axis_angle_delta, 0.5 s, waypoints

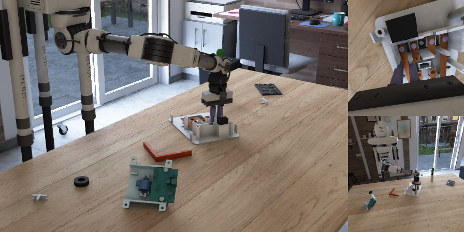R 604 374 33, -2 1 -100, -50 -87 0, 15. Base. Camera 1582 -1151 779, -57 73 -37, 79 61 0

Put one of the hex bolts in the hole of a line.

position: 0.0 0.0 0.0; rotation: -0.68 -0.73 0.06 0.1; gripper: 3.1
base: 0.0 0.0 0.0
